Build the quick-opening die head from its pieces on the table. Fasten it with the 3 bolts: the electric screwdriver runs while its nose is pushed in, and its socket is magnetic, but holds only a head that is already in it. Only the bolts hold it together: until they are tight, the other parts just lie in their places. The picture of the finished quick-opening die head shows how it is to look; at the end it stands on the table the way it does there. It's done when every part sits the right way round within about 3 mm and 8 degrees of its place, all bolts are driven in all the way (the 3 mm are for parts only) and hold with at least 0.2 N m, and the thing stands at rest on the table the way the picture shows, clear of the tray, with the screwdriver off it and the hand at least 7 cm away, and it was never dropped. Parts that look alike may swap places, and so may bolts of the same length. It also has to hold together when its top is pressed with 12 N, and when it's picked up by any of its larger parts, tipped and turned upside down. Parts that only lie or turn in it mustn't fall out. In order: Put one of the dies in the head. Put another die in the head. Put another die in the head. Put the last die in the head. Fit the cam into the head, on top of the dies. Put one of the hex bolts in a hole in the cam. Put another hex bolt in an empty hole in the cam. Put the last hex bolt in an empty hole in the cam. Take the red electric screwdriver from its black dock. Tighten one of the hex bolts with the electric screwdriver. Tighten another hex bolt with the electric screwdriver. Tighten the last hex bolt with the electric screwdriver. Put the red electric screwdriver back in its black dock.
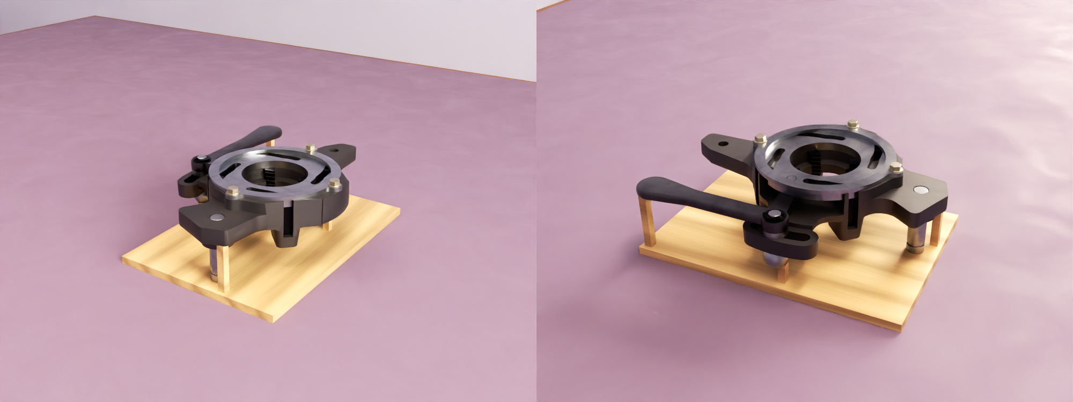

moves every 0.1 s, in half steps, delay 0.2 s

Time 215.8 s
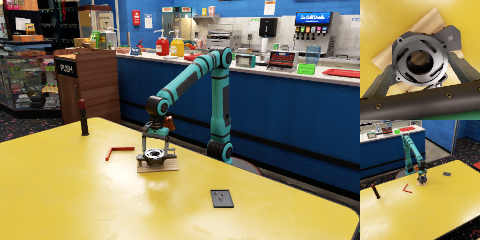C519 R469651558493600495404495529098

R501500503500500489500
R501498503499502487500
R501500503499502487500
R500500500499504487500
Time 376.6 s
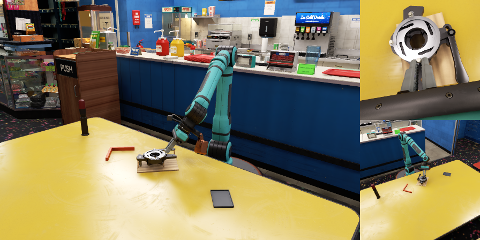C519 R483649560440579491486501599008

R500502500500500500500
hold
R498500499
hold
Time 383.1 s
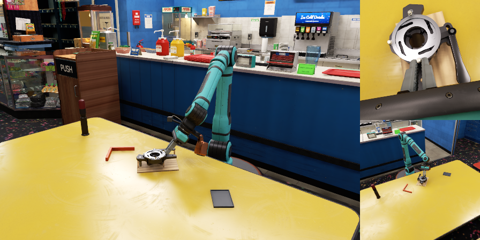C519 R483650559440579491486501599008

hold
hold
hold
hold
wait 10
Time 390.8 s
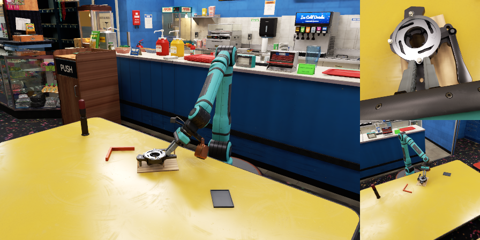C519 R483651560434574489485501599014

hold
hold
hold
hold
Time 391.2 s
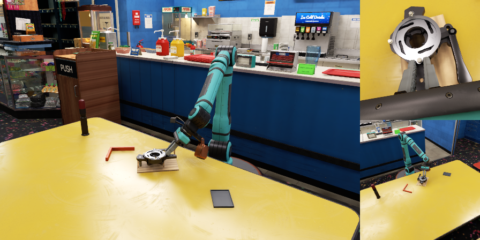C519 R483651560434574489485501599014

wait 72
R501494503
R501480503
R496462505
R480444516
R459434531
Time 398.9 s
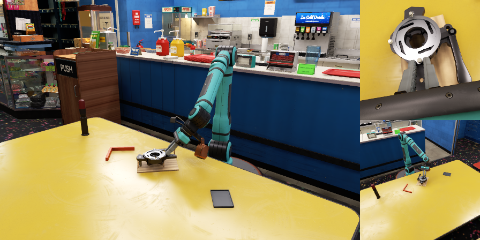C519 R483651560434574489485501599014

R433440552
R408448570500502500540
R394458584500502500540
R385464593500502500540
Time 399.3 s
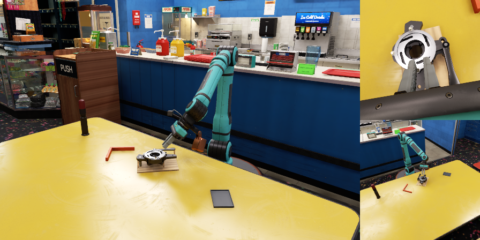C519 R478642563434574489485501599014

R383464594499500502522
R382462596
R381462594
R379462593502504501500
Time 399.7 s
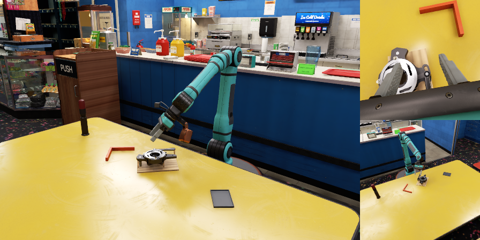C519 R462636576434574489485502599070

R382462592501508498500
R384462592502510496500
R384462592500514494500
R383464594501518492500
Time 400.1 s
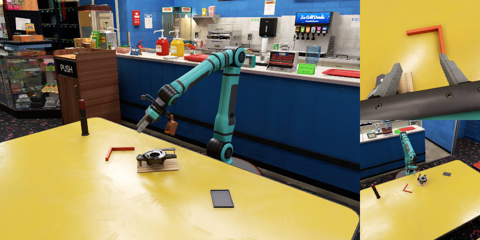C519 R441630592434574490486502599070

R382464592503524488500
R382464592502528486500
R381462594501534483500
R381464594500538480500
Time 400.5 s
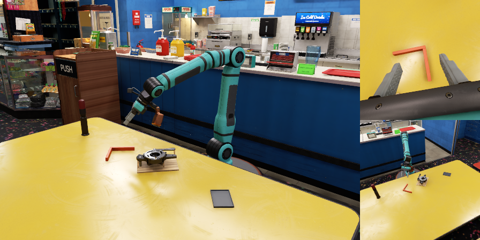C519 R426625604436577494494502600070

R381464594499546476500
R382466592498550473500
R382464592495556470500
R381462594492562468500
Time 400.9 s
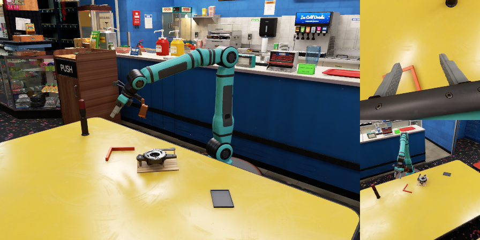C519 R408620618445583505512502599070

R383462594488566467500
R384462597483568467500
R385464595481570468500
R383466594478570469500
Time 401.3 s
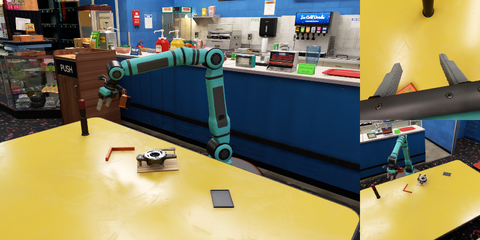C519 R389614632463592515541502591070

R381466594475570472500
R382466592474568474500
R389466586472564478500
R401470576475556483500
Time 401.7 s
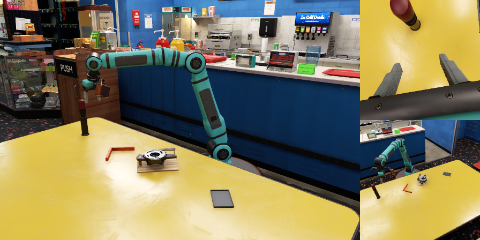C519 R371609646485598513571501570070

R427484556481542488500
R453498535488528493500
R478504517493516497500
hold
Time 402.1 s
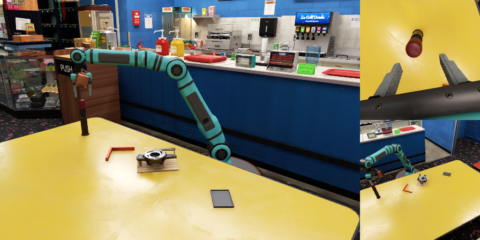C519 R355605659498600502589501545070

hold
hold
hold
hold
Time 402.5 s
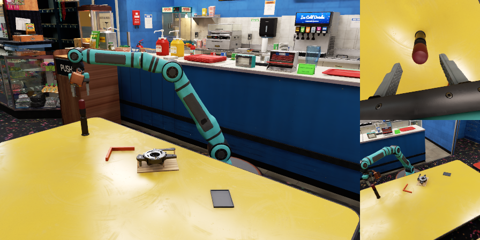C519 R352606661500600499592501538070

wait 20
R503506499501500498500
R503518497503500497500
R503546497
R506572496505500498500
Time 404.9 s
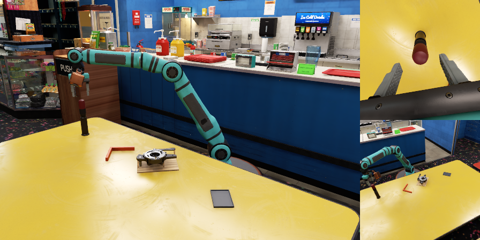C519 R352606660500600499592500538070

R505590498
R507594499
R504582500
R506564500
